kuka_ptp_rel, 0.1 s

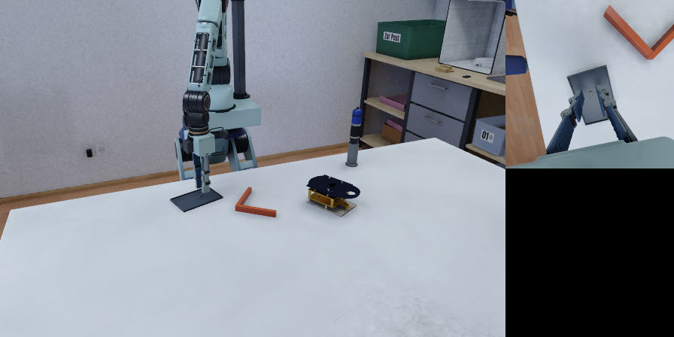R joints 12 33 -14 118 15 30 38, 417 -174 47, 0 0 -100, 97 26 0, 30. Torso joints 315. Base. Camera 1581 -430 663, -85 32 -43, 35 93 -1

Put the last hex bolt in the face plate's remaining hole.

PTP_REL {A1 0.10, A2 0.25, A3 0.11, A4 0.02, A5 0.11, A6 -0.28, A7 -0.10}
GRIP(12.3)
